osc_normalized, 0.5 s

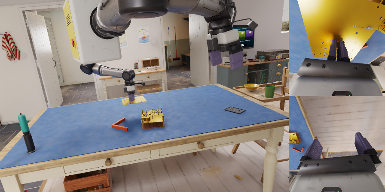R 330 -499 453, 17 -3 -98, -17 -99 0, 94. L 263 292 144, 0 0 -100, -23 -97 0, 7. Base. Camera -193 -997 570, 38 88 -29, 90 -42 -10

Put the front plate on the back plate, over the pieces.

[0.000, 0.000, 0.000, 0.000, 0.000, 0.000, -1.00, 0.081, -0.230, -0.001, 0.008, -0.001, -0.563, 1.00, 0.000, 0.000, 0.000]
